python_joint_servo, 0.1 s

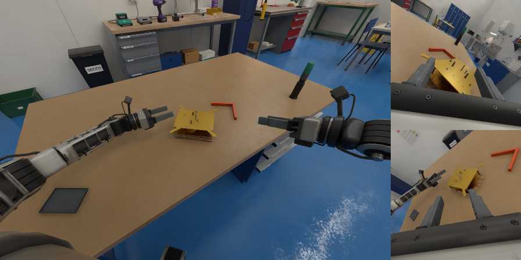R joints 117 56 -141 116 -118 -13 -128, 476 -108 231, 47 81 -34, 71 -58 -40, 50. L joints 28 48 -40 69 -16 43 85, 575 254 122, 66 -75 1, -72 -62 30, 78. Torso joints 392. Base. Head 14 45. Camera 119 19 508, 69 17 -71, 24 -97 0
right.servo_j([2.035, 0.981, -2.454, 2.032, -2.059, -0.222, -2.237])
right.gripper.move(0.050)
left.servo_j([0.497, 0.829, -0.697, 1.198, -0.282, 0.757, 1.479])
left.gripper.move(0.078)
torso.move(0.392)
base.move(0.000, 0.000, 0.000)
head.move(0.239, 0.786)

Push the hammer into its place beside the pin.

left.servo_j([0.451, 0.871, -0.695, 1.234, -0.221, 0.756, 1.571])
left.gripper.move(0.073)
